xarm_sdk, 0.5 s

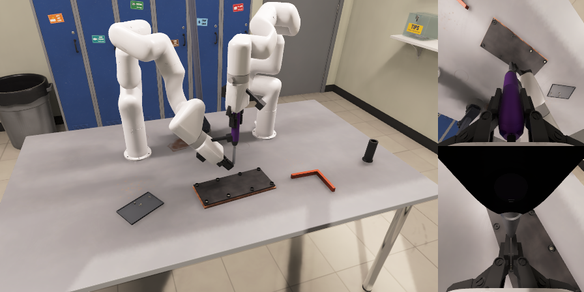R 387 -2 99, 21 68 -70, 95 -30 0, 2. L 395 22 300, 1 0 -100, 64 -77 0, 30. Camera 1318 -363 816, -80 28 -54, 32 95 2
right.set_servo_cartesian([387.3, -1.7, 99.2, -179.8, -45.6, 72.4])
right.set_gripper_position(18)
left.set_servo_cartesian([395.2, 22.4, 300.2, 179.9, -0.3, 39.7])
left.set_gripper_position(283)

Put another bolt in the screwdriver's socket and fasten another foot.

right.set_servo_cartesian([387.3, -1.7, 101.8, -179.8, -45.7, 72.4])
right.set_gripper_position(0)
left.set_servo_cartesian([395.4, 22.4, 301.0, 179.9, -0.3, 39.7])
left.set_gripper_position(0)
